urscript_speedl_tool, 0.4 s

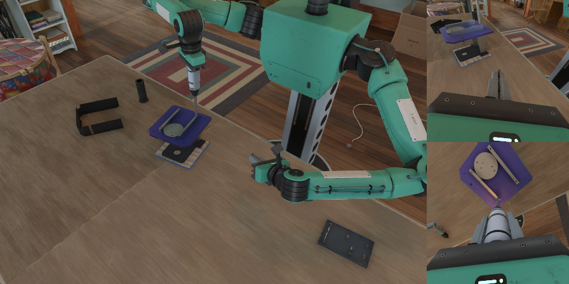R -79 586 893, 1 100 0, -48 0 88, 36. L 121 740 667, -43 37 83, 90 17 39, 2. Base. Camera 883, -1 70 71, 100 2 0

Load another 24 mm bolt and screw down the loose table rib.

speedl(in_tool([0.001, 0.002, 0.003, 0.00, 0.00, 0.00]), a=5) # right
rq_move(194) # right
speedl(in_tool([0.082, -0.092, 0.127, 0.09, 0.56, -0.36]), a=5) # left
rq_move(255) # left
set_base([0.000, 0.000, 0.000])
